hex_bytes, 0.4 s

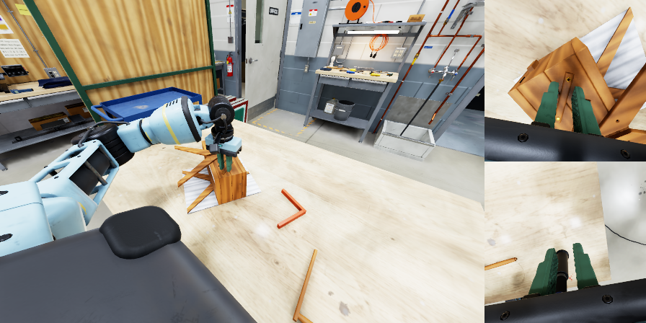R 473 316 -49, 0 100 0, 77 0 -64, 22. L -61 378 451, 0 100 0, -92 0 40, 19. Base. Head 40 38. Camera 550, 0 62 79, 100 0 0

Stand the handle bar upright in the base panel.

800800800800800800CDE7F96F7540800800800D3D800800800800800
